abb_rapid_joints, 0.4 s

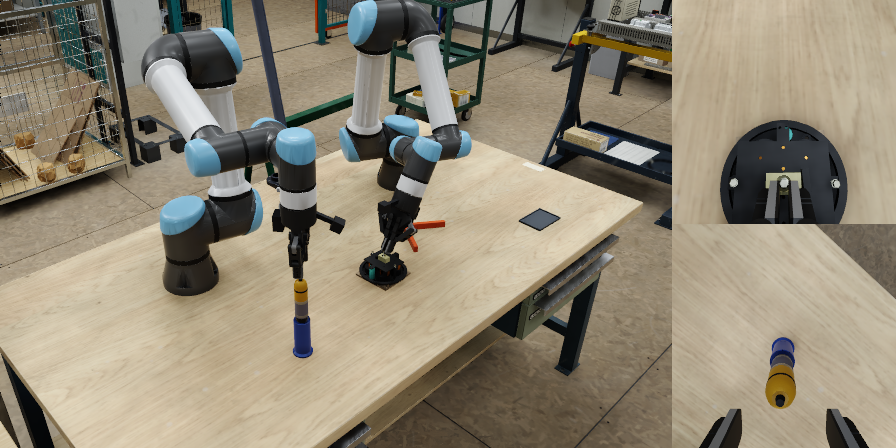R joints -14 -10 112 102 90 -54, 488 -387 260, 0 1 -100, 64 -77 -1, 59. L joints 25 12 126 150 65 -63, 403 -6 95, -2 -46 -89, -100 2 1, 6. Camera 1393 -1133 1067, -62 59 -52, 69 73 0
T_ROB_R: MoveAbsJ [-13.8,-10.4,112.3,102.0,90.1,-53.9], vmax, fine, tool0;
T_ROB_R: g_MoveTo 58.7;
T_ROB_L: MoveAbsJ [25.4,11.9,126.1,149.9,64.8,-63.0], vmax, fine, tool0;
T_ROB_L: g_MoveTo 6.0;

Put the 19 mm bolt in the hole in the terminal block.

T_ROB_L: MoveAbsJ [25.4,12.0,126.3,150.2,64.8,-63.0], vmax, fine, tool0;
T_ROB_L: g_MoveTo 0.5;
